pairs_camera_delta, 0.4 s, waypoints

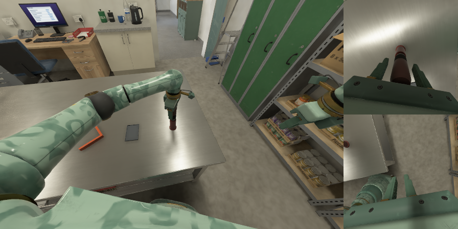R 410 38 406, -4 48 88, 98 -13 12, 20. L 6 -12 634, -1 64 77, -35 72 -60, 64. Base. Head 10 50. Camera 627, 0 -64 -77

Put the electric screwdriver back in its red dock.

R: position x=+0 y=+0 z=+0 | L: position x=-1 y=-3 z=-4 rotation rx=-0.1 ry=+0.0 rz=-0.1 grip=-1 | base forward=+0 left=+0 turn_left=+0.0
